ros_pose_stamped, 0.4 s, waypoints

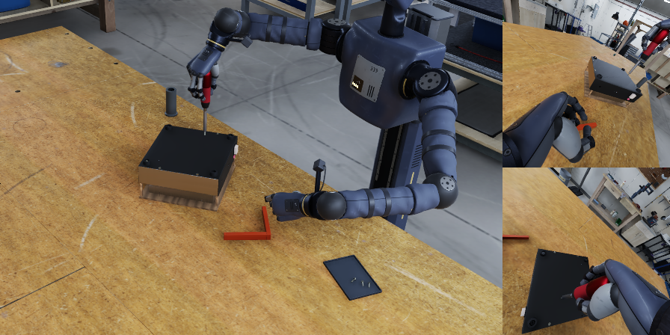R 591 -186 286, -8 -3 -100, 97 22 -9, 22, tips 16 29 124, 23 66 125, 5 66 124, -10 43 56, -22 42 51. L 552 175 120, -48 -70 -53, -86 50 12, 3, tips 18 -34 106, 18 -60 108, 6 -44 74, -10 -41 66, -22 -39 60. Base. Camera 1475 1273 1152, -49 -67 -55, -83 56 6
right_pose: {position: {x: 0.5913, y: -0.1858, z: 0.2859}, orientation: {x: -0.624, y: -0.780, z: 0.037, w: 0.022}}
right_gripper: {position: 0.0220}
right_thumb: {thumb_x: 0.0159, thumb_y: 0.0289, thumb_z: 0.1237}
right_index: {index_x: 0.0233, index_y: 0.0660, index_z: 0.1247}
right_middle: {middle_x: 0.0052, middle_y: 0.0657, middle_z: 0.1240}
right_ring: {ring_x: -0.0101, ring_y: 0.0426, ring_z: 0.0556}
right_little: {little_x: -0.0216, little_y: 0.0415, little_z: 0.0506}
left_pose: {position: {x: 0.5518, y: 0.1748, z: 0.1198}, orientation: {x: 0.461, y: -0.744, z: 0.195, w: 0.443}}
left_gripper: {position: 0.0027}
left_thumb: {thumb_x: 0.0178, thumb_y: -0.0340, thumb_z: 0.1062}
left_index: {index_x: 0.0182, index_y: -0.0598, index_z: 0.1078}
left_middle: {middle_x: 0.0062, middle_y: -0.0435, middle_z: 0.0736}
left_ring: {ring_x: -0.0103, ring_y: -0.0406, ring_z: 0.0664}
left_little: {little_x: -0.0215, little_y: -0.0390, little_z: 0.0597}
base: {forward: 0.0000, left: 0.0000, turn_left: 0.000}

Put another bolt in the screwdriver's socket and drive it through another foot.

right_pose: {position: {x: 0.6091, y: -0.2686, z: 0.2778}, orientation: {x: -0.624, y: -0.780, z: 0.037, w: 0.021}}
right_gripper: {position: 0.0069}
right_thumb: {thumb_x: 0.0170, thumb_y: 0.0474, thumb_z: 0.1177}
right_index: {index_x: 0.0221, index_y: 0.0584, index_z: 0.1225}
right_middle: {middle_x: 0.0060, middle_y: 0.0596, middle_z: 0.1214}
right_ring: {ring_x: -0.0106, ring_y: 0.0422, ring_z: 0.0556}
right_little: {little_x: -0.0212, little_y: 0.0415, little_z: 0.0507}
left_pose: {position: {x: 0.5497, y: 0.2037, z: 0.1174}, orientation: {x: 0.521, y: -0.778, z: 0.140, w: 0.321}}
left_gripper: {position: 0.0022}
left_thumb: {thumb_x: 0.0179, thumb_y: -0.0340, thumb_z: 0.1062}
left_index: {index_x: 0.0184, index_y: -0.0605, index_z: 0.1077}
left_middle: {middle_x: 0.0061, middle_y: -0.0437, middle_z: 0.0739}
left_ring: {ring_x: -0.0103, ring_y: -0.0407, ring_z: 0.0659}
left_little: {little_x: -0.0213, little_y: -0.0389, little_z: 0.0597}
